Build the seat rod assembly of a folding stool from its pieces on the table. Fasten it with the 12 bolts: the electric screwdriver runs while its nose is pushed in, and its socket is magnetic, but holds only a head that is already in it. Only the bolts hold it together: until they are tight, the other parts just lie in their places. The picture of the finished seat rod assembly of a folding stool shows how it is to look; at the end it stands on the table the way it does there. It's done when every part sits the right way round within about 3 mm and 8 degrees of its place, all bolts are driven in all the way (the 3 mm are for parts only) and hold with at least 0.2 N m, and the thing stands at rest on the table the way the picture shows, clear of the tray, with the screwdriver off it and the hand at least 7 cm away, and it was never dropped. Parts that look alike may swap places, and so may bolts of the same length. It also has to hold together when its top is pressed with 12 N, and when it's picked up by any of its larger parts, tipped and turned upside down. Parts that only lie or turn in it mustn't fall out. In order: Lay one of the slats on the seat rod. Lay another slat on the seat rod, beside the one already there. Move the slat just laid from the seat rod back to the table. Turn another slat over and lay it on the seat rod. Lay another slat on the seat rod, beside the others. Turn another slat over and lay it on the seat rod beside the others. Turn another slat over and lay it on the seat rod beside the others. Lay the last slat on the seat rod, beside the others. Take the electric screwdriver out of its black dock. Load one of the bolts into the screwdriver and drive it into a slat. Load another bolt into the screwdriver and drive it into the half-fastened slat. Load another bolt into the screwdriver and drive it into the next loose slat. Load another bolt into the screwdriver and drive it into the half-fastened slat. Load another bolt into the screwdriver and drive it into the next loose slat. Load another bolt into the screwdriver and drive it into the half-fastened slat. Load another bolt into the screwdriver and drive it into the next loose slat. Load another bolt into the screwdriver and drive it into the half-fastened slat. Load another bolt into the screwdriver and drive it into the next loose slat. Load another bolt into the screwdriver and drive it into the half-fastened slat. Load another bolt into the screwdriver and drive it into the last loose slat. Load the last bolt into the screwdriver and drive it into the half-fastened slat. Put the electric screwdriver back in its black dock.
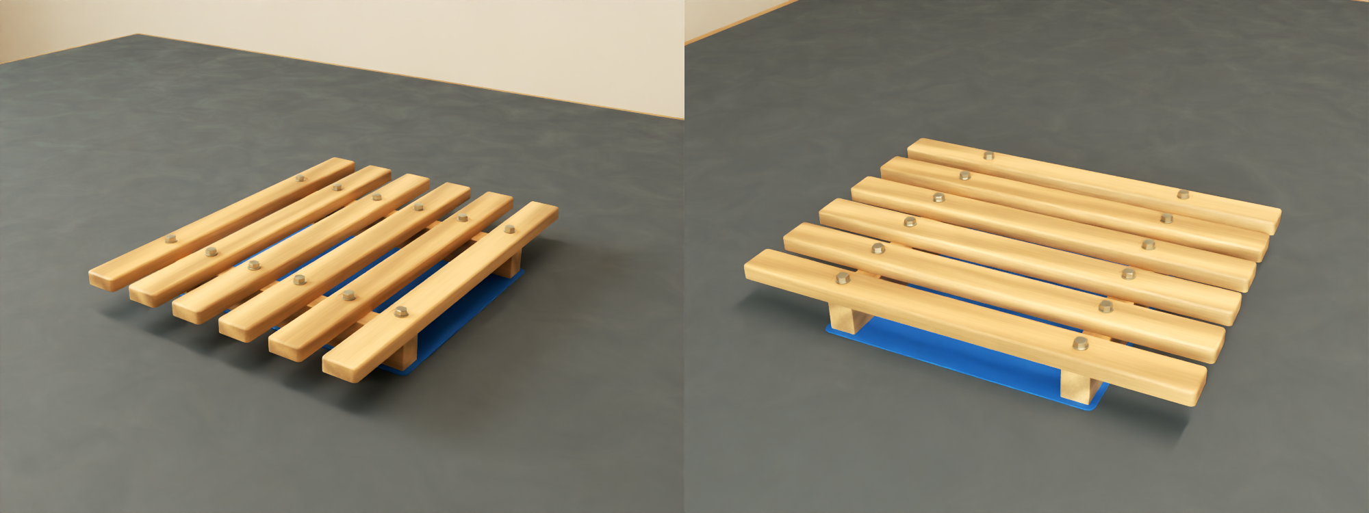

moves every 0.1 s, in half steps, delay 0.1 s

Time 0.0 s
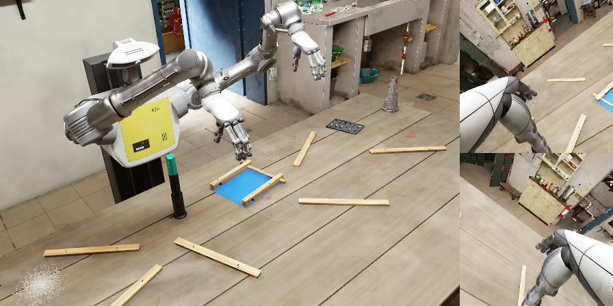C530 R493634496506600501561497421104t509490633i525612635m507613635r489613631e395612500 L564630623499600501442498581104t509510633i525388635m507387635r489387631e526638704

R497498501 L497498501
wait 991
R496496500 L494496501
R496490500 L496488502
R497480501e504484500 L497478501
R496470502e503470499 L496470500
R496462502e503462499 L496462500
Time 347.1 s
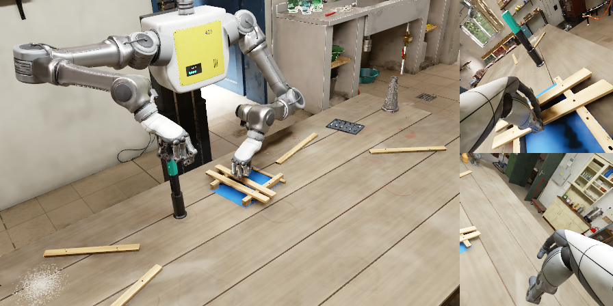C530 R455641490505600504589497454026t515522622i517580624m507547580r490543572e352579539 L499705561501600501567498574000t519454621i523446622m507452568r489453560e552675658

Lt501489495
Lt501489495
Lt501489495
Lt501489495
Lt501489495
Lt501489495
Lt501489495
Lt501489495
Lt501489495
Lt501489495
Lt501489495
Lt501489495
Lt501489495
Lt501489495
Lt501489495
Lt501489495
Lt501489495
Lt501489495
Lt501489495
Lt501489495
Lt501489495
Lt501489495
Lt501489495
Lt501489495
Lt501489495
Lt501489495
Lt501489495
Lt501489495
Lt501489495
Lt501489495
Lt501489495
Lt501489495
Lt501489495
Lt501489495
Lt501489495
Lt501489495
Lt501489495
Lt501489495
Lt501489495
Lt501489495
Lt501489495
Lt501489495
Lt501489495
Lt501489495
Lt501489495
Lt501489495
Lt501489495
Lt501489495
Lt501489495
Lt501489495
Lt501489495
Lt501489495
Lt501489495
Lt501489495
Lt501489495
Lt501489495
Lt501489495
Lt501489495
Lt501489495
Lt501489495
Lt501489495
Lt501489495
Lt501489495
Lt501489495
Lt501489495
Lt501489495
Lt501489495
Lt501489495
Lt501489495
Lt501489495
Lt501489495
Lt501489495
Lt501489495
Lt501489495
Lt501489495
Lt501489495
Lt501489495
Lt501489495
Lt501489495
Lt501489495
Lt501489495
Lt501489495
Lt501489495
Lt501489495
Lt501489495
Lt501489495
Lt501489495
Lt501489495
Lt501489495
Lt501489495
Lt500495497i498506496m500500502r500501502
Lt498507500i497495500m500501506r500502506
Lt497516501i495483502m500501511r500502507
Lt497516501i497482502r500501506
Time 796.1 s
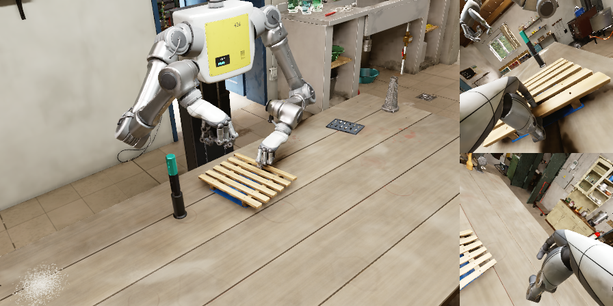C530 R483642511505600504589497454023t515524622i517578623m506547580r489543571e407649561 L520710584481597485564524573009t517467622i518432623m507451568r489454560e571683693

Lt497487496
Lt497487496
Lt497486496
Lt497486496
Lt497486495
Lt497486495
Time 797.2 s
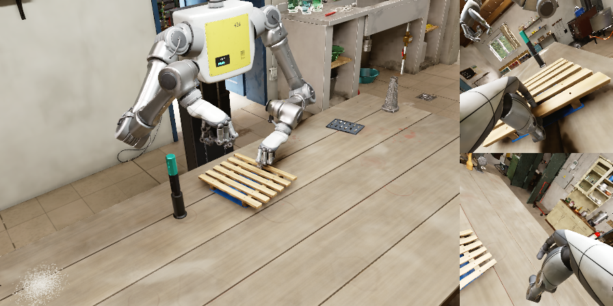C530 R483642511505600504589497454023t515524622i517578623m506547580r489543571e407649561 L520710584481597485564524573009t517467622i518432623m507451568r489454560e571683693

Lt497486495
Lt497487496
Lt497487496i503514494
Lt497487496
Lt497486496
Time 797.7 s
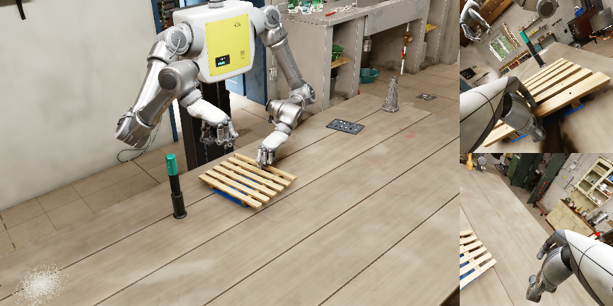C530 R483642511505600504589497454023t515524622i517578623m506547580r489543571e407649561 L520710584481597485564524573009t517467622i518432623m507451568r489454560e571683693

Lt497486495i502513494
Lt497486495
Lt497487495
Lt497487496
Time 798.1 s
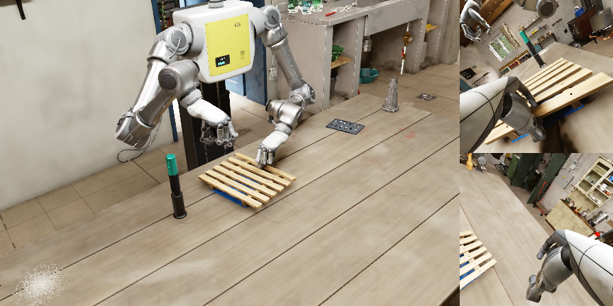C530 R483642511505600504589497454023t515524622i517578623m506547580r489543571e407649561 L520710584481597485564524573009t517467622i519432623m507451568r489454560e571683693

Lt497487496
Lt497487496
Lt497487496
Lt497487496
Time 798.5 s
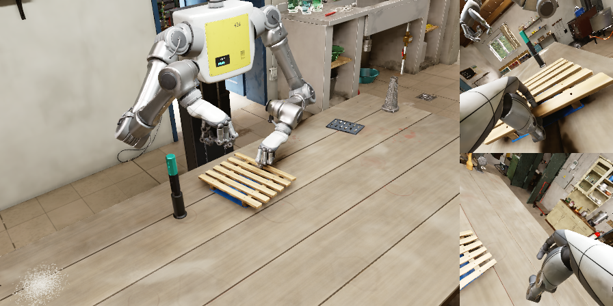C530 R483642511505600504589497454023t515524622i517578623m506547580r489543571e407649561 L520710584481597485564524573009t517467622i519432623m507451568r489454560e571683693

Lt497487496
Lt497487495
Lt497486495
Lt497487495
Lt497487496
Lt497487496
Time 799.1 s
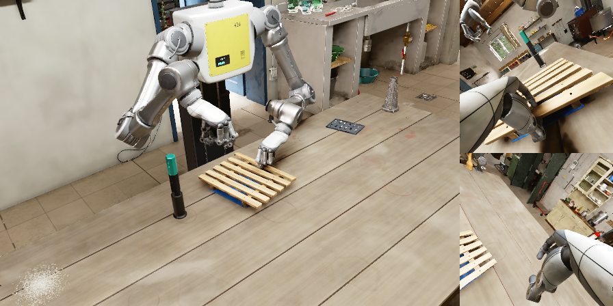C530 R483642511505600504589497454023t515524622i517578623m506547580r489543571e407649561 L520710584481597485564524573009t517467622i519432623m507451568r489454560e571683693

Lt497487496
Lt497487496
Lt497487496
Lt497487496
Lt497487496
Lt497486496
Lt497486496
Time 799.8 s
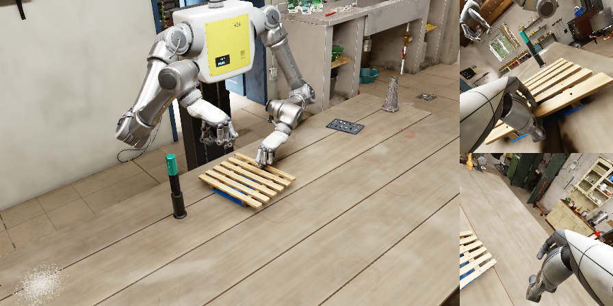C530 R483642511505600504589497454023t515524622i517578623m506547580r489543571e407649561 L520710584481597485564524573009t517467622i519432623m507451568r489454560e571683693

Lt497486495
Lt498486495
Lt498486495
Lt498487496
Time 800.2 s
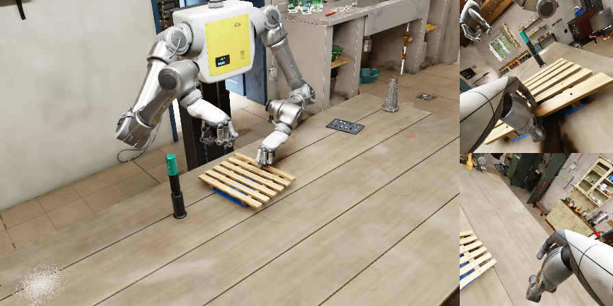C530 R483642511505600504589497454023t515524622i517578623m506547580r489543571e407649561 L520710584481597485564524573009t517467622i519432623m507451568r489454560e571683693

Lt498487496
Lt498487496
Lt498487496
Lt498486496
Lt498486495
Lt498486495
Lt498486495
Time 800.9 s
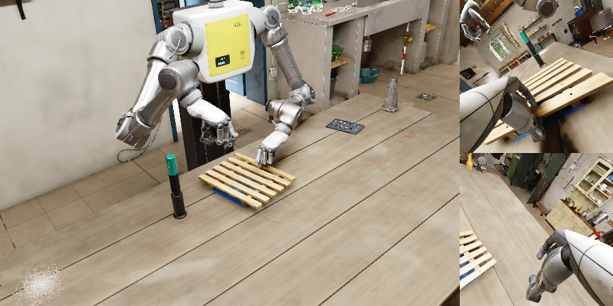C530 R483642511505600504589497454023t515524622i517578623m506547580r489543571e407649561 L520710584481597485564524573009t517467622i519432623m507451568r489454560e571683693

Lt498487496
Lt498487496
Lt498487496
Lt498487496
Lt498487496
Lt498486496
Lt498486496
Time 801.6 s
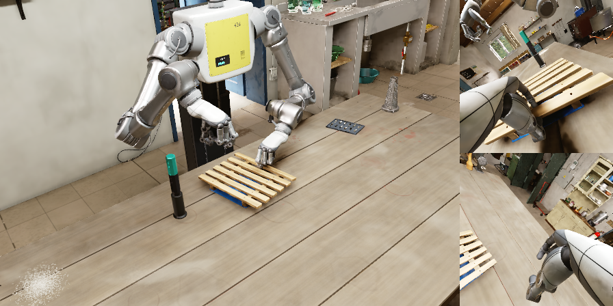C530 R483642511505600504589497454023t515524622i517578623m506547580r489543571e407649561 L520710584481597485564524573009t517467622i519432623m507451568r489454560e571683693

Lt498486495
Lt498486495
Lt498486495
Lt498487496
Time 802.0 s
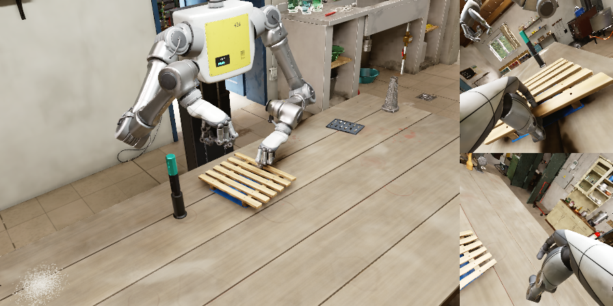C530 R483642511505600504589497454023t515524622i517578623m506547580r489543571e407649561 L520710584481597485564524573009t517467622i519432623m507451568r489454560e571683693

Lt498487496
Lt498487496
Lt498486496
Lt498486496
Lt498486495
Lt498486495
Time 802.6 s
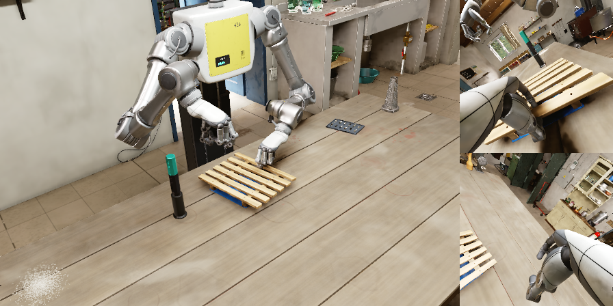C530 R483642511505600504589497454023t515524622i517578623m506547580r489543571e407649561 L520710584481597485564524573009t517467622i519432623m507451568r489454560e571683693

Lt498486495
L501496503t498487496
L501494503t498487496
L502494501t498487496
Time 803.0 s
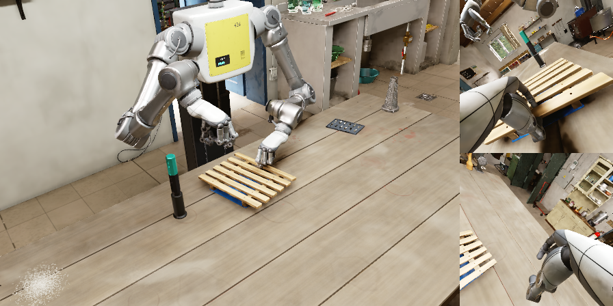C530 R483642511505600504589497454023t515524622i517578623m506547580r489543571e407649561 L520710584481597485564524573009t517467622i519432623m507451568r489454560e571683693

Lt498486496
L502498501t499486496
L502500501t499486495
Lt499486495
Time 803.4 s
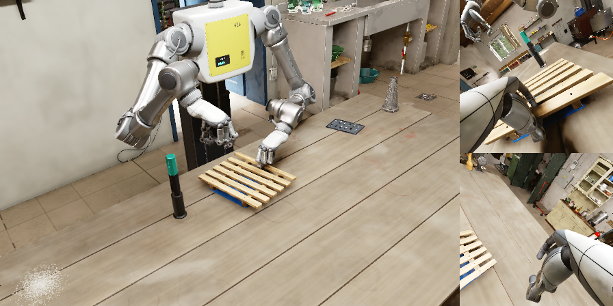C530 R483642511505600504589497454023t515524622i517578623m506547580r489543571e407649561 L520709583481597485564524573009t517467622i519432623m507451568r489454560e571683693

L501500503t499486495
L501500503t499487496
Lt499487496
Lt499487496
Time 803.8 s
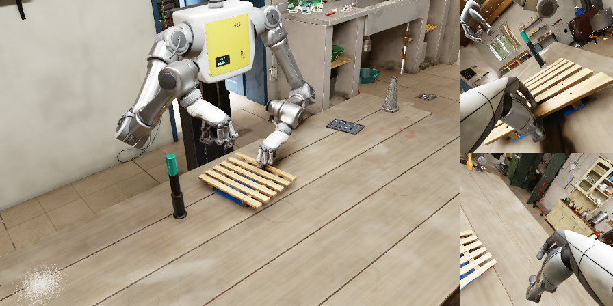C530 R483642511505600504589497454023t515524622i517578623m506547580r489543571e407649561 L521710583481597485564524573009t517467622i519432623m507451568r489454560e571683693

Lt499486496
Lt499486496
Lt499486495
Lt499486495
Lt499486495
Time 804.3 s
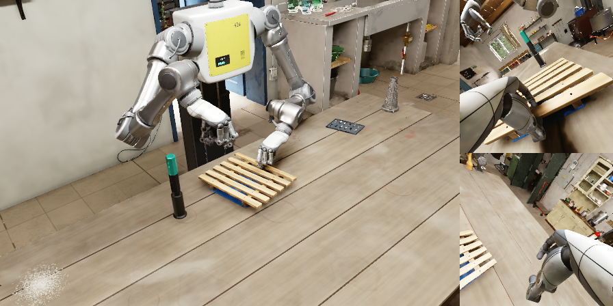C530 R483642511505600504589497454023t515524622i517578623m506547580r489543571e407649561 L521710583481597485564524573009t517467622i519432623m507451568r489454560e571683693

Lt499487496
Lt499487496
Lt499487496
Lt499486496
Lt499486496
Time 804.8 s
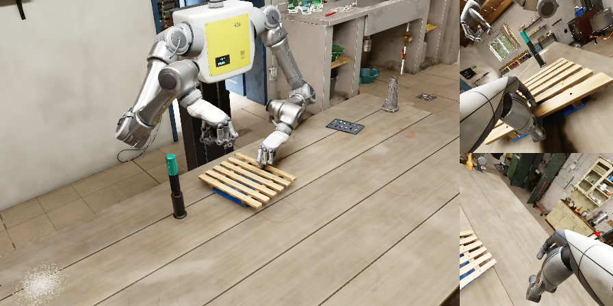C530 R483642511505600504589497454023t515524622i517578623m506547580r489543571e407649561 L521710583481597485564524573009t517467622i519432623m507451568r489454560e571683693

Lt499486496
Lt499486495
Lt499486495
Lt499486495
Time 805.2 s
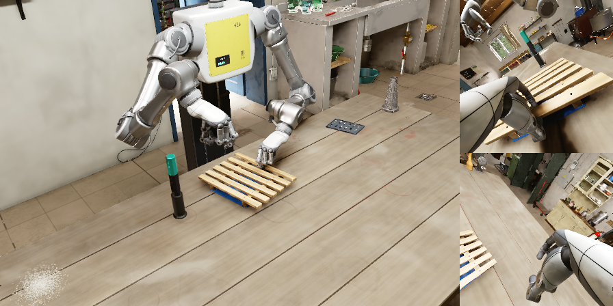C530 R483642511505600504589497454023t515524622i517578623m506547580r489543571e407649561 L521710583481597485564524573009t517467622i519432623m507451568r489454560e571683693

Lt499487496
Lt499487496
Lt499487496
Lt499486496
Lt499486496
Lt499486496
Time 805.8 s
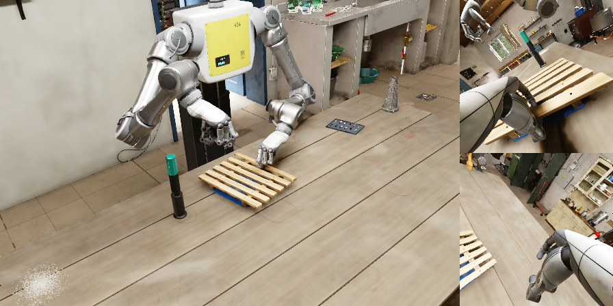C530 R483642511505600504589497454023t515524622i517578623m506547580r489543571e407649561 L521710583481597485564524573009t517467622i519432623m507451568r489454560e571683693

Lt499486495
Lt499486495
Lt500486495
Lt499487496
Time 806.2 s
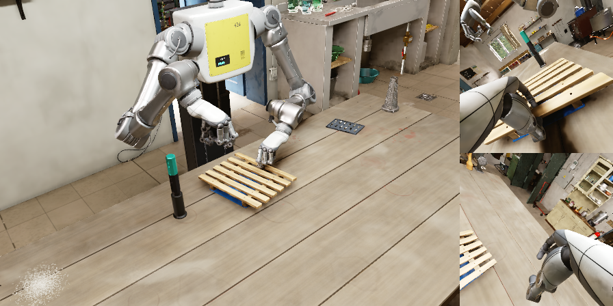C530 R483642511505600504589497454023t515524622i517578623m506547580r489543571e407649561 L521710583481597485564524573009t517467622i519432623m507451568r489454560e571683693

Lt500487496
Lt500487496
Lt500486496
Lt500486496
Lt500486496
Lt500486495
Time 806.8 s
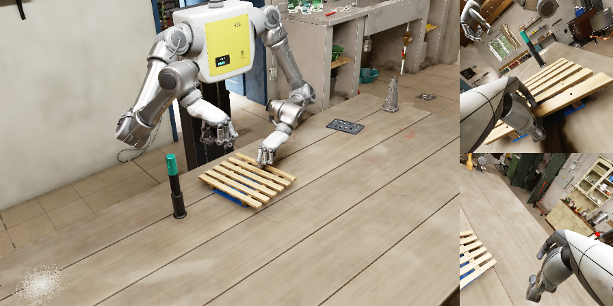C530 R483642511505600504589497454023t515524622i517578623m506547580r489543571e407649561 L521710583481597485564524573009t517467622i519432623m507451568r489454560e571683693

Lt500486495
Lt500486495
Lt500487496
Lt500487496
Lt500487496
Lt500486496
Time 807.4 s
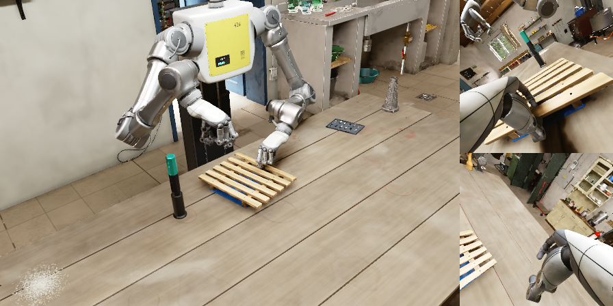C530 R483642511505600504589497454023t515524622i517578623m506547580r489543571e407649561 L521710583481597485564524573009t517467622i519432623m507451568r489454560e571683693

Lt500486496
Lt500486496
Lt500486495
Lt500486495
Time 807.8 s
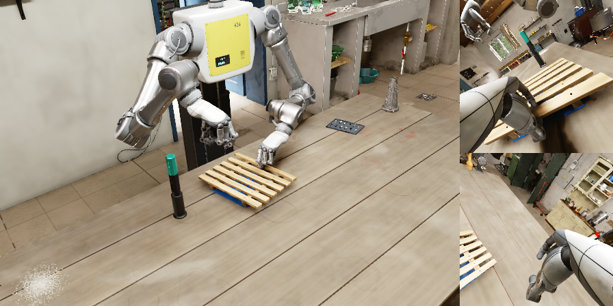C530 R483642511505600504589497454023t515524622i517578623m506547580r489543571e407649561 L521710583481597485564524573009t517467622i519432623m507451568r489454560e571683693

Lt500486495
Lt500487496
Lt500487496
Lt500487496
Lt500486496
Lt500486496
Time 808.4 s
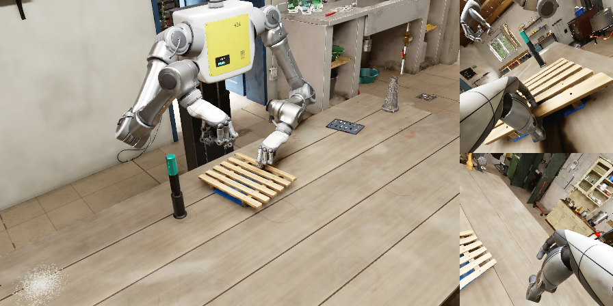C530 R483642511505600504589497454023t515524622i517578623m506547580r489543571e407649561 L521710583481597485564524573009t517467622i519432623m507451568r489454560e571683693

Lt500486496
Lt500486495
Lt500486495
Lt500486495
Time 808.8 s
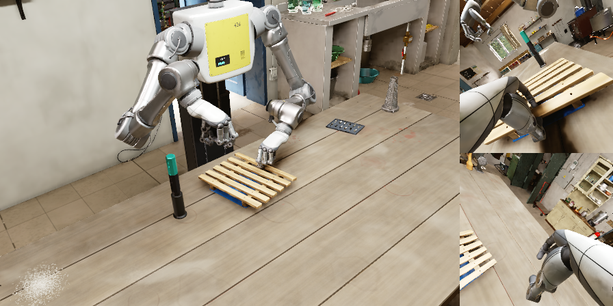C530 R483642511505600504589497454023t515524622i517578623m506547580r489543571e407649561 L521710583481597485564524573009t517467622i519432623m507451568r489454560e571683693

Lt500486496
Lt500487496
Lt500487496
Lt500486496
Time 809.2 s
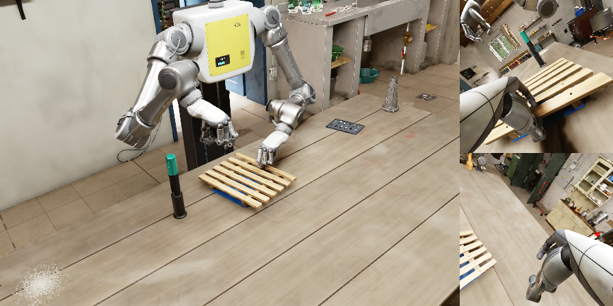C530 R483642511505600504589497454023t515524622i517578623m506547580r489543571e407649561 L521710583481597485564524573009t517467622i519432623m507451568r489454560e571683693

Lt501486496
Lt501486496
Lt501486495
Lt501486495
Lt501486495
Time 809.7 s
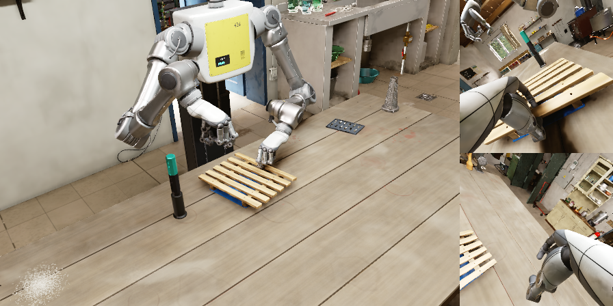C530 R483642511505600504589497454023t515524622i517578623m506547580r489543571e407649561 L521710583481597485564524573009t517467622i519432623m507451568r489454560e571683693

Lt501486496
Lt501487496
Lt501487496
Lt501486496
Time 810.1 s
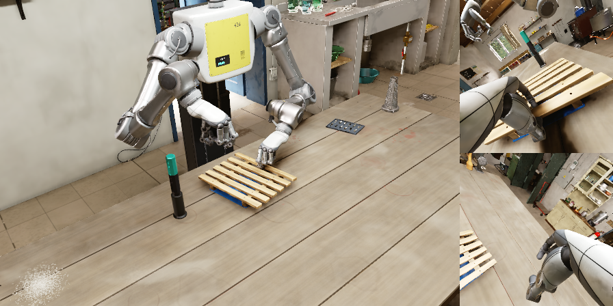C530 R483642511505600504589497454023t515524622i517578623m506547580r489543571e407649561 L521710583481597485564524573009t517467622i519432623m507451568r489454560e571683693

Lt501486496
Lt501486496
Lt501486495
Lt501486495
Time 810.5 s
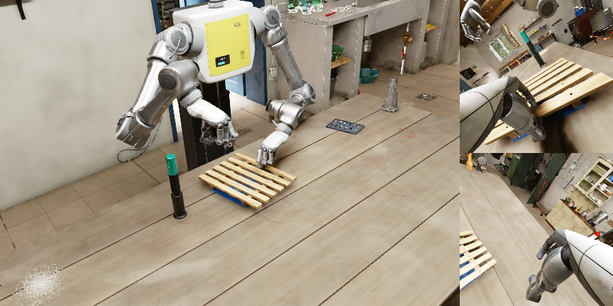C530 R483642511505600504589497454023t515524622i517578623m506547580r489543571e407649561 L521710583481597485564524573009t517467622i519432623m507451568r489454560e571683693

Lt501486495
Lt501486496
Lt501487496
Lt501486496
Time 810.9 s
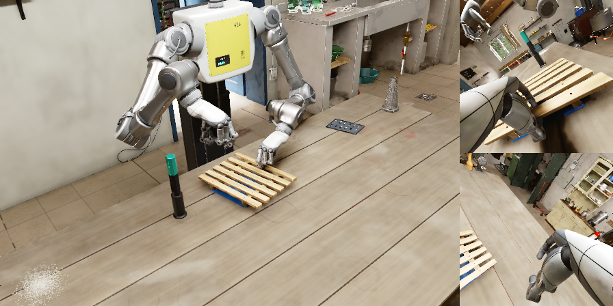C530 R483642511505600504589497454023t515524622i517578623m506547580r489543571e407649561 L521710583481597485564524573009t517467622i519432623m507451568r489454560e571683693

Lt501486496
Lt501486496
Lt501486496
Lt501486495
Lt501486495
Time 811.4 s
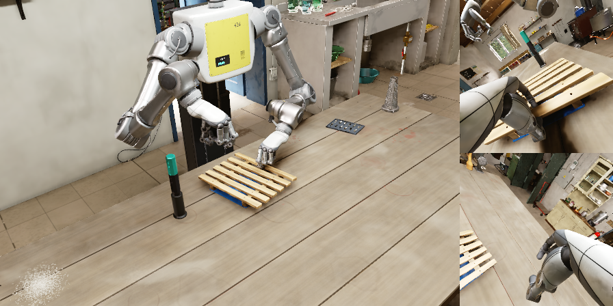C530 R483642511505600504589497454023t515524622i517578623m506547580r489543571e407649561 L521710583481597485564524573009t517467622i519432623m507451568r489454560e571683693

Lt501486495
Lt501486496
Lt501486496
Lt501486496
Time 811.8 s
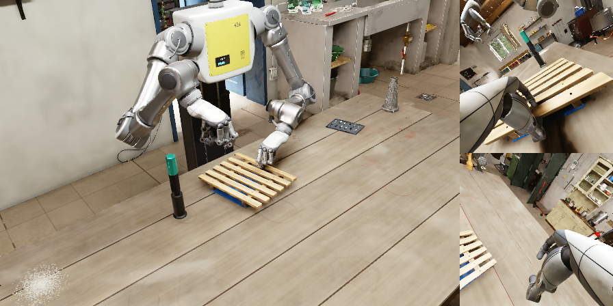C530 R483642511505600504589497454023t515524622i517578623m506547580r489543571e407649561 L521710583481597485564524573009t517467622i519432623m507451568r489454560e571683693

Lt501486496
Lt501486496
Lt502486495
Lt502486495
L501494503t502486495
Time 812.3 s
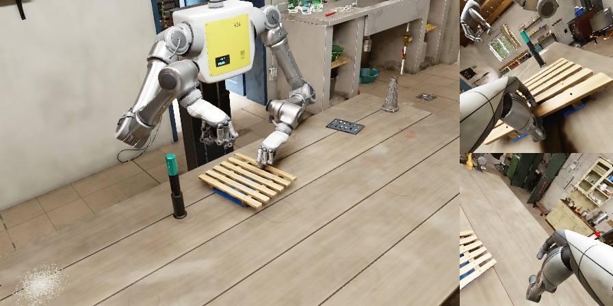C530 R483642511505600504589497454023t515524622i517578623m506547580r489543571e407649561 L521710583481597485564524573009t517467622i519432623m507451568r489454560e571683693

L501494503500498500500t502486496
L501498503500496500500t502486496
Lt502486496
Lt502486496
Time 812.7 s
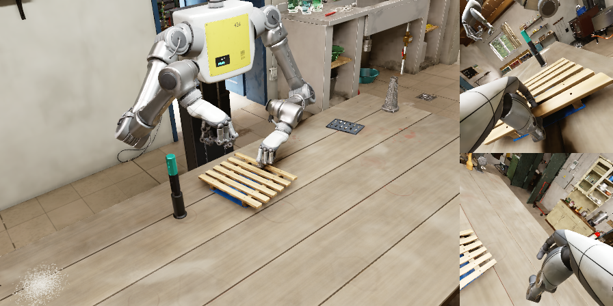C530 R483642511505600504589497454023t515524622i517578623m506547580r489543571e407649561 L521709583481597485562524575009t517467622i519432623m507451568r489454560e571683693

L499500502
L499502502i501513495
Lt502486495
L501500503t502486495
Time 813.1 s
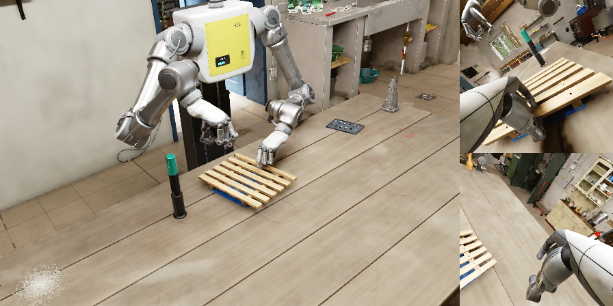C530 R483642511505600504589497454023t515524622i517578623m506547580r489543571e407649561 L521710583481597485562523575009t517467622i518431624m507451568r489454560e570683693

Lt502486495
Lt502487496
Lt502487496
Lt502487496
L501498503t502487496
Lt502487496
Lt502487496
Lt502487496
Lt502487496
Lt502487496
Lt502487496
Lt501487496i502513494
Lt501487496
Lt501487496
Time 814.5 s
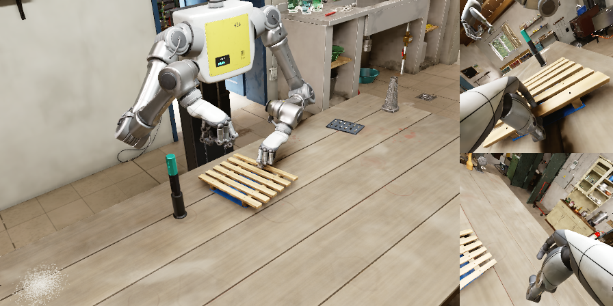C530 R483642511505600504589497454023t515524622i517578623m506547580r489543571e407649561 L521710583481597485562523575009t517466622i518431624m507451568r489454560e570683694

Lt501487496
Lt501487496
Lt501487496
Lt501487496
Lt501487496
Lt501487496
Lt501487496
Lt501487496
Lt501487496
Lt501487496
Lt501487496
Lt501487496
Lt501487496
Lt501487496
Lt501487496
Lt501487496
Lt501487496
Lt501487496
Lt501487496
Lt501487496
Lt501487496
Lt501487496
Lt501487496
Lt501487496
Lt501487496
Lt501487496
Lt501487496
Lt501487496
Lt501487496
Lt501487496
Lt501487496
Lt501487496
Lt501487496
Lt501487496
Lt500487496
Lt500487496
Lt500487496
Lt500487496
Lt500487496
Lt500487496
Lt500487496
Lt500487496
Lt500487496
Lt500487496
Lt500487496
Lt500487496
Lt500487496
Lt500487496
Lt500487496
Lt500487496
Lt500487496
Lt500487496
Lt500487496i503514494
Lt500487496
Lt500487496
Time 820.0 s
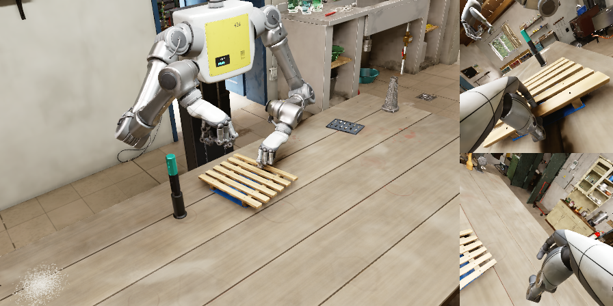C530 R483642511505600504589497454023t515524622i517578623m506547580r489543571e407649561 L521710583481597485562523575009t517467622i518431624m507451568r489454560e570683694

Lt500487496
Lt500487496
Lt500487496
Lt500487496
Lt500487496
Lt500487496
Lt500487496
Lt500487496
Lt500487496
Lt500487496
Lt500487496
Lt500487496
Lt500487496
Lt500487496
Lt500487496
Lt500487496
Lt500487496
Lt500487496
Lt500487496
Lt500487496
Lt500487496
Lt501487496
Lt501487496
Lt501487496
Lt501487496
L501496503t501487496
L501494503t501487496
Lt501487496
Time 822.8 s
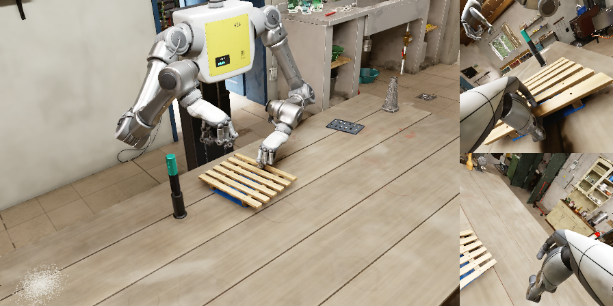C530 R483642511505600504589497454023t515524622i517578623m506547580r489543571e407649561 L521710583481597485562523575009t517466622i519431624m507451568r489454560e570683694

L501496503498502499500t501487496
L500498504t501487496
L500498504500502500500t501487496
L501500503t501487496
